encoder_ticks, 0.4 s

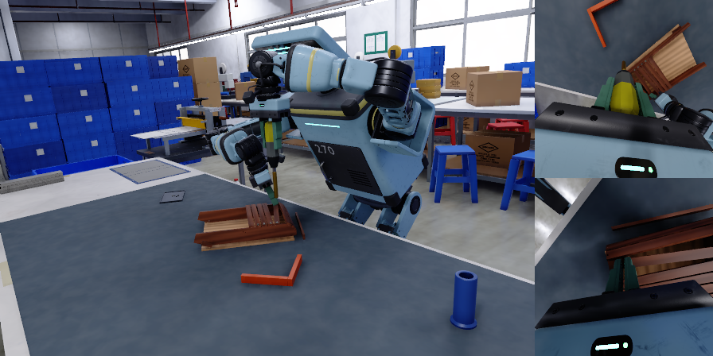R joints 107 29 -84 114 -84 85 -64, 367 -46 72, -30 19 -94, 53 85 0, 5. L joints 148 32 -93 92 113 -101 67, 506 154 318, 0 1 -100, 9 -100 -1, 33. Torso joints 352. Base. Camera 1129 1002 513, -56 -79 -27, -80 59 -8
3260,2379,1092,3351,1098,3010,1321,5,3732,2411,990,3093,3338,903,2810,33,352,0,0,2048

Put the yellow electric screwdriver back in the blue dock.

3254,2381,1084,3347,1085,3008,1318,7,3732,2408,990,3088,3339,901,2808,0,352,0,0,2048
